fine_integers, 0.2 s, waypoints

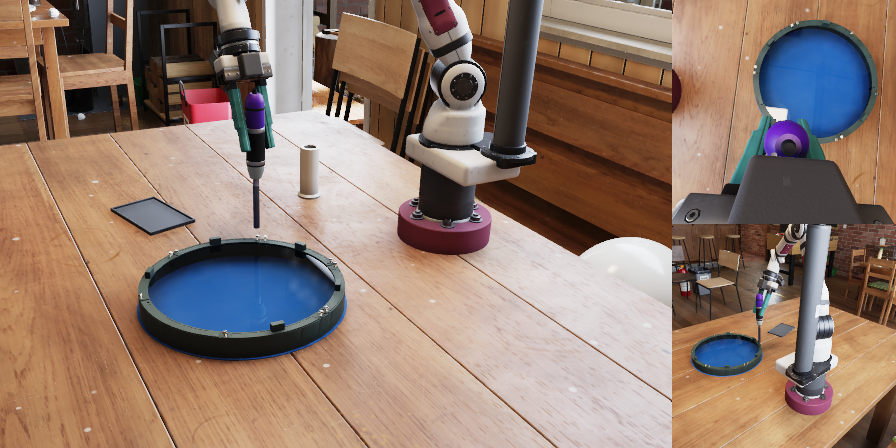R 350 -45 211, -1 41 -91, 100 3 0, 30. Camera 787 1018 585, -44 -80 -41, -88 47 3
35019,-4463,21074,-19562,-20097,-4224,3024

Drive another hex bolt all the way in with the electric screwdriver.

34856,-4539,20614,-19440,-20205,-4169,0
